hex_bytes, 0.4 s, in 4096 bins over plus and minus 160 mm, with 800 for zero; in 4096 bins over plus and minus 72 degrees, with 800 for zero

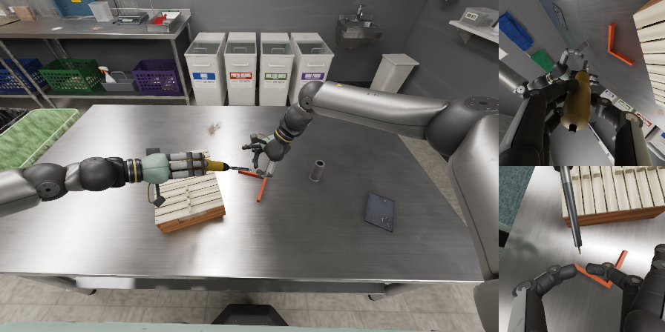R 24 524 441, -51 85 -15, -29 0 96, 12, tips 0 -16 129, 23 102 129, 0 13 131, -23 103 129. L -145 422 374, 83 35 43, -54 70 47, 30, tips 0 20 143, 23 -13 144, 0 -28 146, -23 -15 144. Base. Camera 688, 0 75 66, 100 0 0

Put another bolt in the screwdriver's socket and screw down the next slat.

5E173375380D7B06AAE9C8008008008008008008008008008008008007C18AF7007017FF7C1E0E8008008008008008008008008008007FF80D800800800
